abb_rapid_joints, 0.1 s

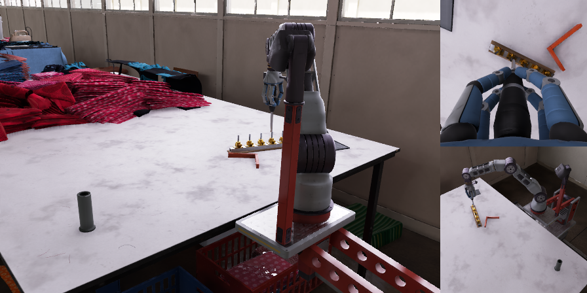R joints 38 36 70 -1 74 -134, 831 -405 226, 0 -2 -100, -12 99 -2, 5, tips 19 -11 146, 18 10 145, -18 10 145, -18 -12 146. Torso joints 297. Base. Camera -368 975 635, 71 -63 -33, -66 -75 2
MoveAbsJ [37.8,35.9,69.6,-0.5,73.7,-134.4], vmax, fine, tool0;
g_MoveTo 4.8;
Set_thumb [18.8,-10.6,145.7];
Set_index [18.4,10.2,145.3];
Set_middle [-18.4,10.4,145.4];
Set_ring [-18.4,-11.5,145.6];
Set_torso [297.0];
Set_base [0.0,0.0,0.0];

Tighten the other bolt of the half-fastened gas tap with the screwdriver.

MoveAbsJ [39.3,38.8,64.6,-0.3,76.1,-136.0], vmax, fine, tool0;
g_MoveTo 0.0;
Set_thumb [15.7,5.1,137.9];
Set_index [26.4,-11.9,133.4];
Set_middle [-10.4,-12.6,133.4];
Set_ring [-10.4,12.3,132.8];
